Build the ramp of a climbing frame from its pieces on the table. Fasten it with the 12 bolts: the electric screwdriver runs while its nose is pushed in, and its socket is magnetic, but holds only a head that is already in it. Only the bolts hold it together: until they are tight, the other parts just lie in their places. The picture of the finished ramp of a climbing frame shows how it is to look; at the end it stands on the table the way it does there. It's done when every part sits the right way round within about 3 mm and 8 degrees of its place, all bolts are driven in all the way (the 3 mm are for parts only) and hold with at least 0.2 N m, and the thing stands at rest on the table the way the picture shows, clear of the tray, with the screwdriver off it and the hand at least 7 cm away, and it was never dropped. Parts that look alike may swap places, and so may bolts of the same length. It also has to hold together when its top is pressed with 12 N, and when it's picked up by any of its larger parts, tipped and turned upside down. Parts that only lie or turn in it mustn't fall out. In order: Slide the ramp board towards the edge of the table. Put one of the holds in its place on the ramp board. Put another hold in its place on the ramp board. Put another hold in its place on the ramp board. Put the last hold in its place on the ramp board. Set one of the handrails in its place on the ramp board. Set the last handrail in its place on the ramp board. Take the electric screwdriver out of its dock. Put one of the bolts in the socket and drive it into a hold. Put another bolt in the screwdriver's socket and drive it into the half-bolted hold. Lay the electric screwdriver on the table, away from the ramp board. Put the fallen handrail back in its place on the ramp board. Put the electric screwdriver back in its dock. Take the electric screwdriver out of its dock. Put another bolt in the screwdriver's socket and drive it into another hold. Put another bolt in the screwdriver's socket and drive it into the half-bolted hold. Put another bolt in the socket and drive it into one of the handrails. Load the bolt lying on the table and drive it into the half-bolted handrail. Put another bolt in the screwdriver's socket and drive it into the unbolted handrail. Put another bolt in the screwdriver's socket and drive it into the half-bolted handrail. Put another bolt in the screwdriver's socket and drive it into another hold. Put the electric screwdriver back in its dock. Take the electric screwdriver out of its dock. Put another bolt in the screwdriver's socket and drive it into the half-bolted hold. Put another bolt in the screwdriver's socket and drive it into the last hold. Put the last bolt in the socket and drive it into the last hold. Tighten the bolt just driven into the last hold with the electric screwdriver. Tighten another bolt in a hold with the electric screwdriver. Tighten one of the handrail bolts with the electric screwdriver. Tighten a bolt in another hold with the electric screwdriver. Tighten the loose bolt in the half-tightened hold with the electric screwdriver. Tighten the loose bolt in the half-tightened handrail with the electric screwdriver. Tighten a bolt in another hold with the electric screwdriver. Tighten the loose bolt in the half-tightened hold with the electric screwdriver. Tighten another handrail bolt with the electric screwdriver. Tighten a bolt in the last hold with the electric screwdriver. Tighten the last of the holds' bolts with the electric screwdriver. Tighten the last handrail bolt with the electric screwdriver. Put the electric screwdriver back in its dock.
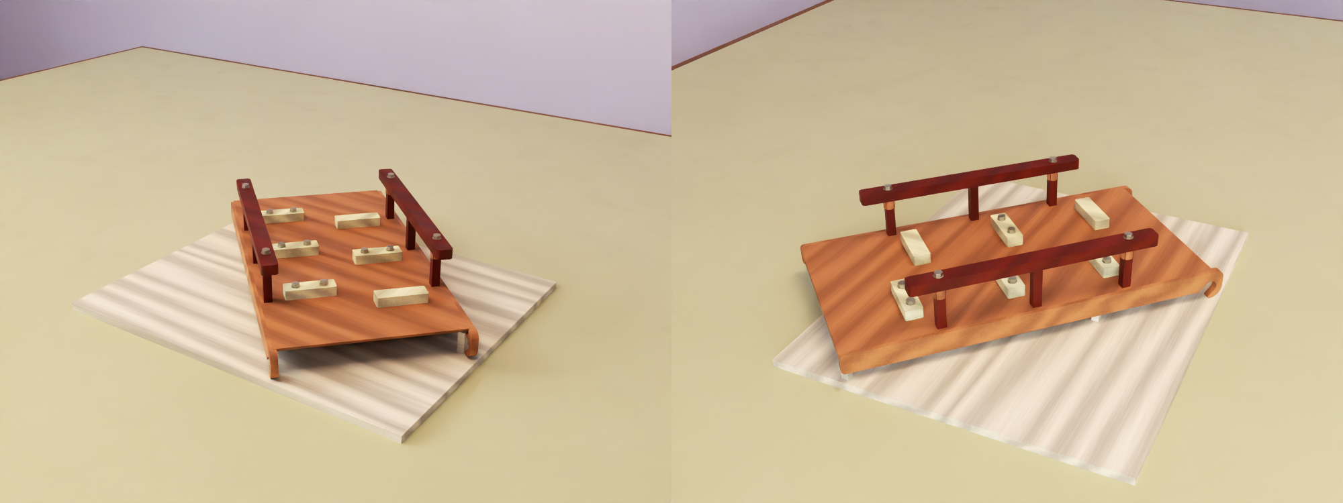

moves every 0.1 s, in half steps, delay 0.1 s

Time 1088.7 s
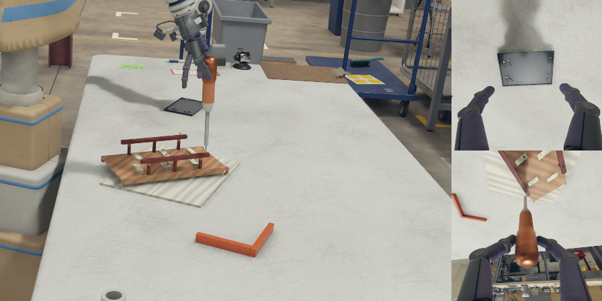C521 R500612678545589497512497599029t500476645i500522646e421542654 L488658818500600500533500594114t500565646i500435647e456565854

hold
hold
R494496499498500500500
hold
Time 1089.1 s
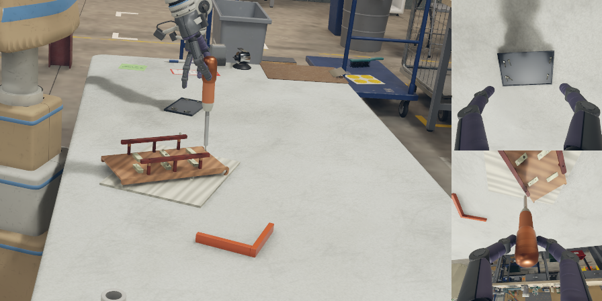C521 R500612678545589497512497599029t500476645i500522646e421542654 L488658818500600500533500595114t500565646i500435647e456565854

R496496499
hold
hold
hold
